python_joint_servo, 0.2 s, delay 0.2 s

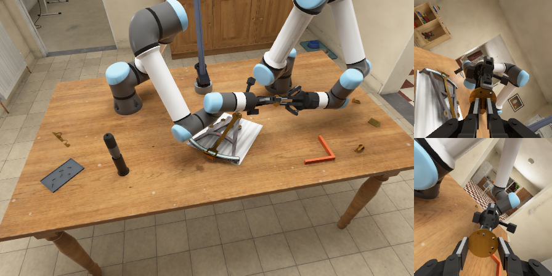R joints 34 40 104 202 28 109, 411 230 955, -16 96 -25, 70 28 65, 49. L joints -38 19 127 41 39 -132, 406 279 944, 1 -99 17, -50 14 85, 11. Camera 1204 -166 1625, -69 10 -72, 17 98 -3
right.servo_j([0.586, 0.707, 1.806, 3.519, 0.482, 1.900])
right.gripper.move(0.049)
left.servo_j([-0.661, 0.338, 2.215, 0.716, 0.673, -2.308])
left.gripper.move(0.011)

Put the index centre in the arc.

right.gripper.move(0.039)
left.servo_j([-0.666, 0.347, 2.212, 0.711, 0.679, -2.314])
left.gripper.move(0.022)
